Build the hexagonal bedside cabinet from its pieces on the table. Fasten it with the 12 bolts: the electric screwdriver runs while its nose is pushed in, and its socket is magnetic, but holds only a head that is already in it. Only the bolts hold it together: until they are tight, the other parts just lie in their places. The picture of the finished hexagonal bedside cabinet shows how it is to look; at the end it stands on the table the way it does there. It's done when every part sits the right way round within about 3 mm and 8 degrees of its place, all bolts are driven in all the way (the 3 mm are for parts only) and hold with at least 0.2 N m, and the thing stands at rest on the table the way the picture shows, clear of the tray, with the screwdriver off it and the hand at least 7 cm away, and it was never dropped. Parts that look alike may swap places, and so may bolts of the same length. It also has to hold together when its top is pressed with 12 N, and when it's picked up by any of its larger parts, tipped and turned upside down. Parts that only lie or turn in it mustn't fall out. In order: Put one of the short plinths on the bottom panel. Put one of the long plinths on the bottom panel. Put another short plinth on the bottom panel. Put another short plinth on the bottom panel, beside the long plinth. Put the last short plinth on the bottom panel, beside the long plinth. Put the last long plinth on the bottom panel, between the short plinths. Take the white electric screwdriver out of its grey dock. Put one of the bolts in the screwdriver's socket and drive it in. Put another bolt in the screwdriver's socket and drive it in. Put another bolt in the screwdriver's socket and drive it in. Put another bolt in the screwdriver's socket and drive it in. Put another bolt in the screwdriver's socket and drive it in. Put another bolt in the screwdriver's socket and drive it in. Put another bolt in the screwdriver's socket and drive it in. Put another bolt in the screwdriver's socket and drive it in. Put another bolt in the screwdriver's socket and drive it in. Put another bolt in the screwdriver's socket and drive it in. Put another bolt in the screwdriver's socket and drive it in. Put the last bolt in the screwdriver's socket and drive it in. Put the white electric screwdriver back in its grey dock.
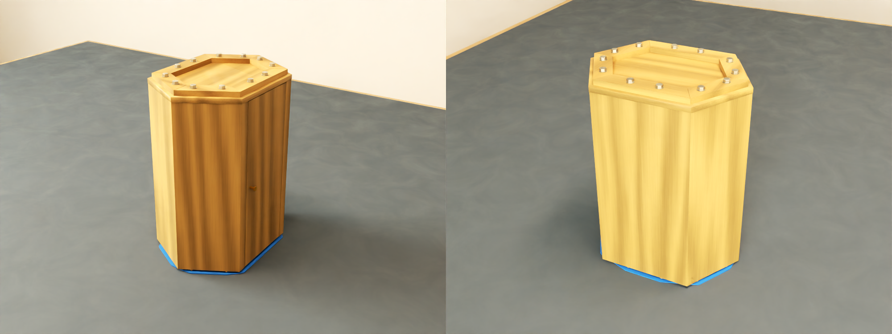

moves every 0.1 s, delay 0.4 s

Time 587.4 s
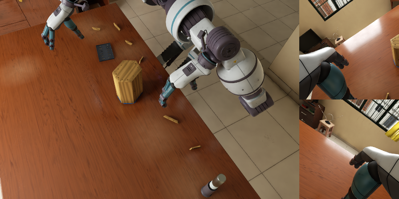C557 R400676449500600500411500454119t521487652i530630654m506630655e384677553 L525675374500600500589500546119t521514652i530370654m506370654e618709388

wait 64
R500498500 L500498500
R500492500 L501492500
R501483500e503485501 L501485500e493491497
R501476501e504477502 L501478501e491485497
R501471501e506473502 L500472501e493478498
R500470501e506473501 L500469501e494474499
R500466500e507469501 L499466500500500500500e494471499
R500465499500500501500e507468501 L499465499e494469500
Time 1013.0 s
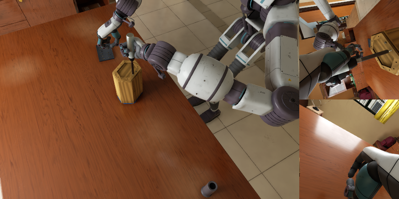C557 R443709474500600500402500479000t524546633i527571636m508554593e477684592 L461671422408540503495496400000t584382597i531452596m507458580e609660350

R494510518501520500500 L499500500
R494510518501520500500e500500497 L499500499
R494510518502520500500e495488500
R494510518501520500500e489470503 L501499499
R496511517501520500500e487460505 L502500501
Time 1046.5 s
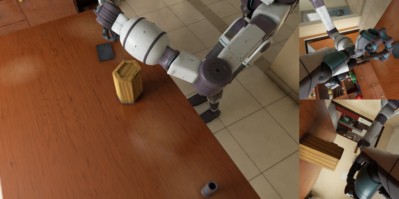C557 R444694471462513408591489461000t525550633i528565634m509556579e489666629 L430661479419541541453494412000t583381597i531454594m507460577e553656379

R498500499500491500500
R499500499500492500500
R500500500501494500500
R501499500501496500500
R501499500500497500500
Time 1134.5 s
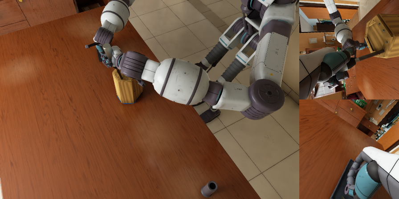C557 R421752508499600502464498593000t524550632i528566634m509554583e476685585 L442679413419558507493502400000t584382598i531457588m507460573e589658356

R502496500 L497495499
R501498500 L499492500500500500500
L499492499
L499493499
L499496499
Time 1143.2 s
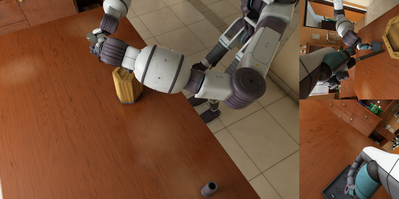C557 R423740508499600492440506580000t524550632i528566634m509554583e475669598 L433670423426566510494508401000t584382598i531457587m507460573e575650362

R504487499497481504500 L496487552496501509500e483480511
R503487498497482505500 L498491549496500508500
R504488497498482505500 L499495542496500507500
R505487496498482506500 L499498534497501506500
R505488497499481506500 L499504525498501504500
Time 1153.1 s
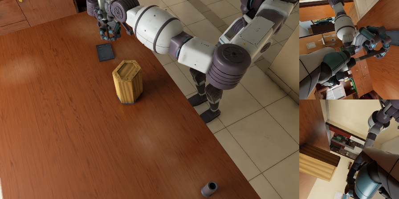C557 R444694471491514401599489490000t524550633i528566634m509556578e491694613 L428661472409542502494490401000t584382598i531457587m507460573e560635372

R501500502
R500500502500499500500
R498500501500498500500
R498499499500497500500t501503499i500498499
R499500498500496500500m500499502
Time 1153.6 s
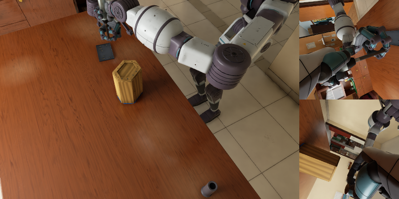C557 R445694471491514401599489490000t524550633i528566634m509556578e490694613 L428661472409542502493490401000t584382598i531457587m507460573e560635372

R500500498500495500500m500499503
R501500499500495500500m500499503
R501500501m500500503
R501499502m500500502
R501499502500502500500
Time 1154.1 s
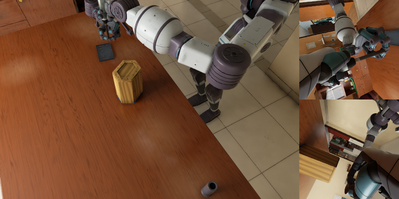C557 R444693471496514401599489495000t525551633i528566635m509556580e489694611 L428662472409542502494490401000t584382598i531457587m507460573e560635372

R500500500500505500500t501502499
R500500500500508500500
R501500500500510500500
R502500500500509500500
R502499500500508500500
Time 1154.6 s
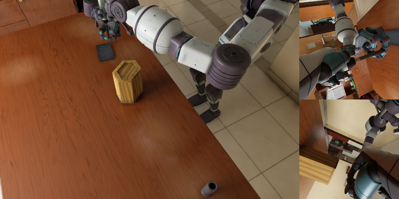C557 R445693471498514401599489496000t525551633i528566635m509555583e489694610 L428661472409542502494490401000t584382598i531457587m507460573e560635372

R501499501500506500500
hold
R500500500499501500500
hold
hold
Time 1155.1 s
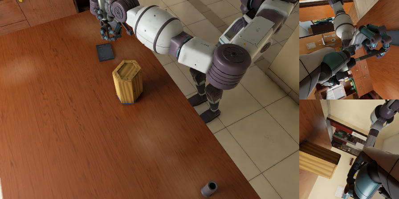C557 R445693471483514403598489481000t525550633i528566635m509555583e492694616 L428661472409542502493490401000t584382598i531457587m507460573e560635372

R500501500
hold
R500502500
Rt500503499
Rt500503498i500497498m500500498
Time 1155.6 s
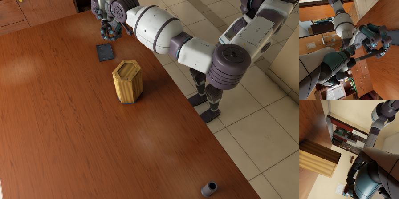C557 R444693471481513403597489480000t525550633i528566635m509555583e493694618 L428661472409542502494490401000t584382598i531457587m507460573e560635372

Rt500502499i500497499m500500499
hold
Rm500500501
hold
hold
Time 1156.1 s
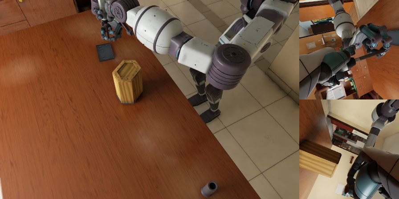C557 R444694471481514403597489480000t525551633i528566635m509555582e493694618 L428662472409542502494490401000t584382598i531457587m507460573e560635372

hold
hold
hold
hold
hold
hold
Rm500500501
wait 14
Ri501497498
hold
hold
hold
hold
hold
Rt500501499i500499499
Rt500499500i500501500
hold
Rt500499500i500501500
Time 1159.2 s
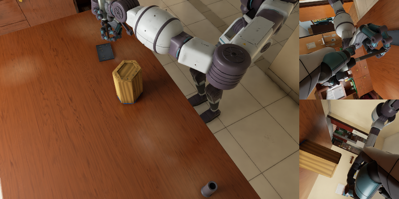C557 R444694471481514403597489480000t525550633i528566635m509555583e493694618 L428662472409542502494490401000t584382598i531457587m507460573e560635372

Rt500498500i500501500
Rt500498500i500502500
Rt500495500i499506500m500500501
Rm500499505
Rt500496500m500499506
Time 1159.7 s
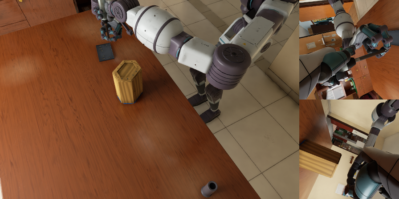C557 R444694471481514403597489480000t524549633i528567635m509555583e493694618 L428661472409542502494490401000t584382598i531457587m507460573e560635372

Rm500500506
Rm500500504
Rm500500503
R501500502
R501500504 L500497500
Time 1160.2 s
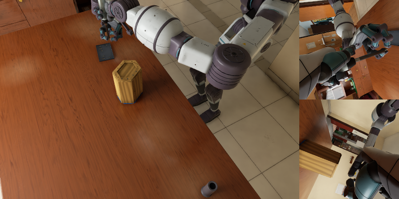C557 R444694471481514403597489480000t524544633i527573635m509554589e493694618 L428661472409542502494490401000t584382598i531457587m507460573e560635372

R502499506500501500500 L501495500
R503498508 L501493500
R503499510498503499500 L502492496
R504499511495506497500 L503491490
R504501510493509495500 L506492481e513499490
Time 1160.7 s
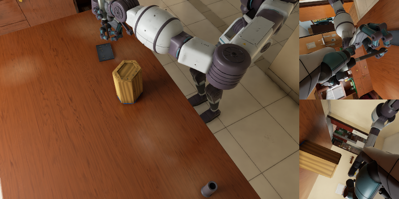C557 R445694472481514403597489479000t524543633i527573635m509554592e494694618 L428661472409542502494490401000t584382598i531457587m507460573e560635372

R505500507492512494500 L508494472
R505502504491514492500 L511497462
R506502500490515491500 L513499454
R504504497490516491500 L514503449e532514479
R504504494491516490500 L514505448
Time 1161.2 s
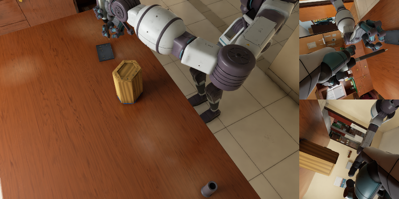C557 R446693477472508404594482471000t524543633i527573635m509554593e499695625 L430657467409542502494490401000t584382598i531457587m507460573e562634370

R503505493492516489500 L513508450
R503503493493515489500 L512507451
R503503492493515488500 L511511455
R503502492494515487500 L510513460
R503502491495515486500 L509515469
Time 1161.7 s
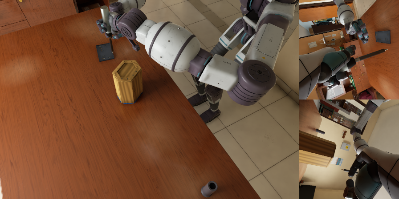C557 R447695476448502415578461451000t524543633i527573635m509554593e511706631 L437659442409542502493490401000t584382598i531457587m507460573e577641360

R502501491497515486500 L506515477
R502501491498514486500 L504515485e511507497
R501500491498514486500 L502513491
R502501491499514485500 L502509495
R503502491500513484500 L501507498
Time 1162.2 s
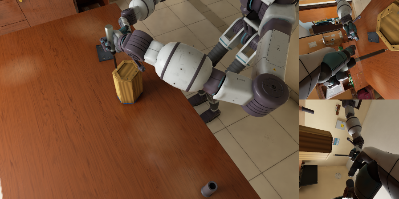C557 R447696473429510430552441438000t524543633i527573635m509554593e522719628 L442665422409542502493490401000t584382598i531457587m507460573e590650355

R501499491502512484500 L501502500
R500500491503512483500
R499499491504511483500
R500500490505510483500
R499499490506510483500
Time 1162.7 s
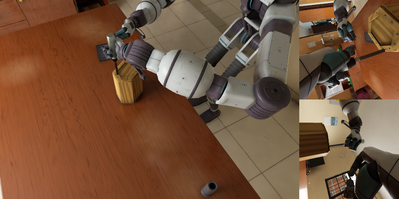C557 R447698469420530448519431430000t524543633i527573635m509554593e525727620 L443670419409542502494490401000t584382598i531457587m507460573e593653354

R499499491507509483500
R498499491508508483500 L500499500500500500500
R498500491509507483500
R498500491510507484500
R498500491511506484500
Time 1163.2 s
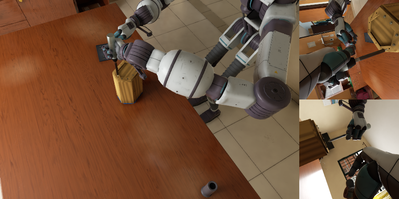C557 R447699465425557467485436424000t524543633i527573635m509554593e516727609 L443670419409542502494490401000t584382598i531457587m507460573e593653354

R498500491511506484500
R497500491512505484500
R498501490513504484500
R497501491514503485500
R497502492513503486500
